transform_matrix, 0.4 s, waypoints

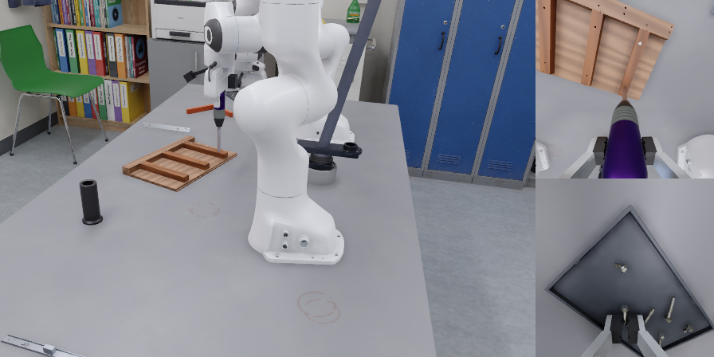R 411 -742 16, 0 0 -100, 100 -4 0, 6. L 324 -53 190, -1 1 -100, 0 -100 -1, 35. Camera -71 1325 632, 15 -89 -44, -98 -19 5
right matrix: 0.044 0.999 0.004 0.411 0.999 -0.044 0.004 -0.742 0.004 0.004 -1.000 0.016; gripper: 0.006
left matrix: 1.000 0.000 -0.010 0.324 0.000 -1.000 0.006 -0.053 -0.010 -0.006 -1.000 0.190; gripper: 0.035

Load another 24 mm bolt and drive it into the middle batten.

right matrix: 0.043 0.999 0.004 0.411 0.999 -0.043 0.013 -0.742 0.013 0.003 -1.000 0.016; gripper: 0.008
left matrix: 1.000 -0.005 -0.018 0.323 -0.005 -1.000 0.001 -0.053 -0.018 -0.001 -1.000 0.185; gripper: 0.000
